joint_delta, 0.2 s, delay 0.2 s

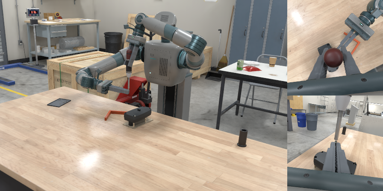R joints 64 31 -66 92 -37 58 -74, 555 56 184, -34 93 -12, 94 35 0, 2. L joints 113 28 -75 109 -80 98 -116, 557 63 353, 32 -12 -94, -35 -94 0, 33. Torso joints 571. Camera 1917 1129 730, -78 -54 -31, -58 81 3

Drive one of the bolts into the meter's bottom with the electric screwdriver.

R501500500500500500500499 L491503497513491494507482
